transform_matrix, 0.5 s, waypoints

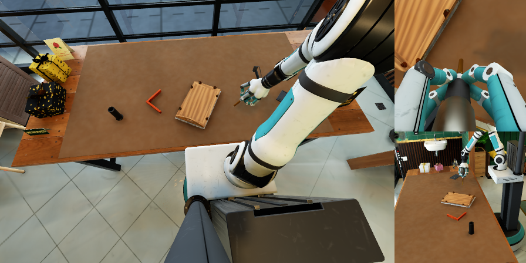R 445 -128 172, 16 33 -93, -68 -65 -34, 20, tips 0 -21 143, 17 -6 141, 9 12 140, -10 13 141, -19 -6 142. Base. Camera -1 180 836, 38 -4 -92, -10 -100 0
matrix: 0.714 -0.682 0.161 0.445 -0.690 -0.645 0.327 -0.128 -0.119 -0.344 -0.931 0.172; gripper: 0.020; thumb: 0.000 -0.021 0.143; index: 0.017 -0.006 0.141; middle: 0.009 0.012 0.140; ring: -0.010 0.013 0.141; little: -0.019 -0.006 0.142
base: 0.000 0.000 0.000

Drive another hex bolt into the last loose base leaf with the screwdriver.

matrix: 0.973 -0.229 0.009 0.434 -0.228 -0.959 0.171 -0.004 -0.030 -0.168 -0.985 0.174; gripper: 0.005; thumb: -0.002 -0.003 0.132; index: -0.005 -0.001 0.127; middle: -0.002 -0.005 0.125; ring: 0.002 -0.006 0.125; little: 0.007 -0.002 0.124
